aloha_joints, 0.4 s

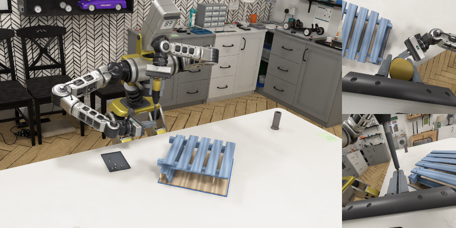R joints 48 79 -70 110 -8 56 -108, 360 -176 155, 4 100 -8, 100 -4 1, 2. L joints 113 -6 -76 85 -88 87 -130, 366 -173 309, 31 -30 -90, -71 -70 -1, 36. Torso joints 314. Base. Camera 1645 -1066 944, -72 55 -42, 58 81 7
[1.974, -0.111, -1.320, 1.490, -1.528, 1.510, -2.265, 0.33, 0.830, 1.383, -1.217, 1.925, -0.145, 0.978, -1.893, 0.02, 0.314, 0.000, 0.000, 0.000]

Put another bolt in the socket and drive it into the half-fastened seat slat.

[1.967, -0.107, -1.325, 1.504, -1.534, 1.505, -2.257, 0.24, 0.829, 1.384, -1.217, 1.926, -0.145, 0.978, -1.894, 0.00, 0.314, 0.000, 0.000, 0.000]
